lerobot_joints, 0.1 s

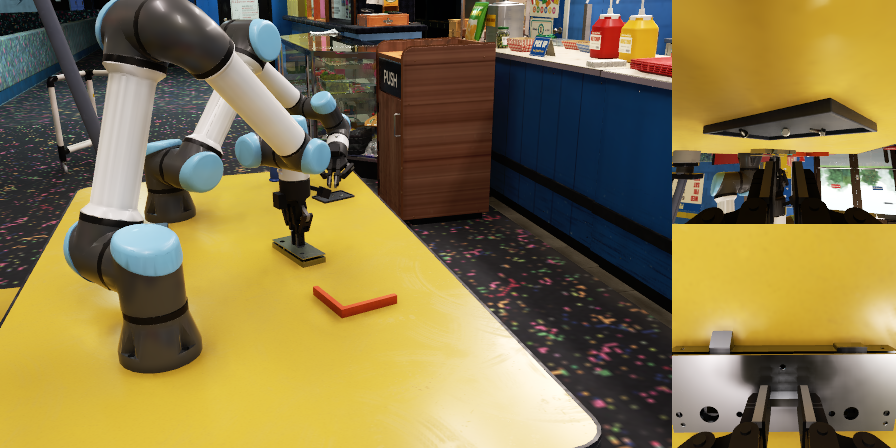R joints 38 18 116 134 91 19, 382 -4 50, 0 -1 -100, 32 -95 1, 19. L joints -36 38 91 74 59 19, 574 482 49, -27 -83 -49, 95 -31 0, 11. Camera 168 -1567 618, 19 93 -32, 98 -21 -3
{"right_j1.pos": 37.7, "right_j2.pos": 18.3, "right_j3.pos": 116.4, "right_j4.pos": 134.3, "right_j5.pos": 90.6, "right_j6.pos": 19.0, "right_grip.pos": 22, "left_j1.pos": -36.4, "left_j2.pos": 38.1, "left_j3.pos": 91.3, "left_j4.pos": 73.8, "left_j5.pos": 59.5, "left_j6.pos": 19.3, "left_grip.pos": 13}

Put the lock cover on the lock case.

{"right_j1.pos": 37.8, "right_j2.pos": 18.8, "right_j3.pos": 116.7, "right_j4.pos": 135.0, "right_j5.pos": 90.6, "right_j6.pos": 19.1, "right_grip.pos": 0, "left_j1.pos": -36.4, "left_j2.pos": 38.1, "left_j3.pos": 91.3, "left_j4.pos": 73.8, "left_j5.pos": 59.5, "left_j6.pos": 19.3, "left_grip.pos": 13}
